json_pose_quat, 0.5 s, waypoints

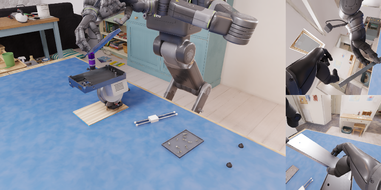R 555 51 337, -3 58 -81, 100 6 1, 49, tips 15 15 124, 23 78 125, 6 80 126, -10 43 56, -22 42 51. L 529 125 460, 88 0 -48, -37 64 -68, 18, tips 17 -23 107, 17 -71 108, 7 -43 75, -10 -40 66, -21 -39 60. Base. Camera 1058 834 621, -62 -62 -49, -71 70 0
{"right": {"position": [0.555, 0.051, 0.337], "rotation": [0.220, -0.650, -0.695, -0.214], "gripper": 0.049, "thumb": [0.015, 0.015, 0.124], "index": [0.023, 0.078, 0.125], "middle": [0.006, 0.080, 0.126], "ring": [-0.010, 0.043, 0.056], "little": [-0.022, 0.042, 0.051]}, "left": {"position": [0.529, 0.125, 0.460], "rotation": [0.461, -0.366, 0.778, -0.218], "gripper": 0.018, "thumb": [0.017, -0.023, 0.107], "index": [0.017, -0.071, 0.108], "middle": [0.007, -0.043, 0.075], "ring": [-0.010, -0.040, 0.066], "little": [-0.021, -0.039, 0.060]}, "base": [0.000, 0.000, 0.000]}

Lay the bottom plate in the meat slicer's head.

{"right": {"position": [0.556, 0.044, 0.324], "rotation": [0.134, -0.470, -0.851, -0.193], "gripper": 0.035, "thumb": [0.016, 0.025, 0.123], "index": [0.023, 0.074, 0.124], "middle": [0.006, 0.073, 0.124], "ring": [-0.011, 0.043, 0.056], "little": [-0.021, 0.042, 0.051]}, "left": {"position": [0.494, 0.191, 0.462], "rotation": [0.248, -0.432, 0.865, -0.060], "thumb": [0.017, -0.024, 0.107], "index": [0.017, -0.070, 0.108], "ring": [-0.010, -0.040, 0.065]}}
